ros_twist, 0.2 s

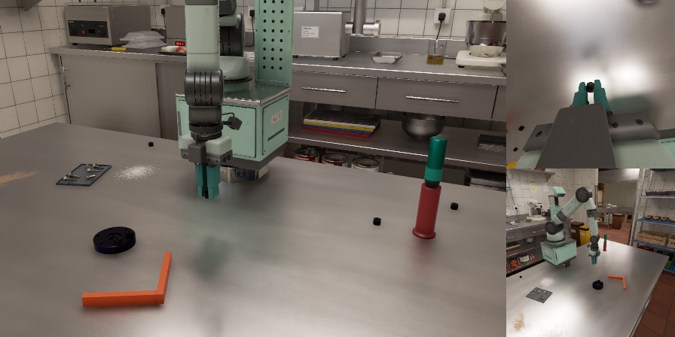R 329 110 88, 0 0 -100, -5 -100 0, 15. Camera 1084 568 480, -84 -40 -36, -42 91 0

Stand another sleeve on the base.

twist: {linear: {x: 0.160, y: -0.160, z: 0.005}, angular: {x: 0.01, y: 0.01, z: -0.03}}
gripper: {position: 0.000}
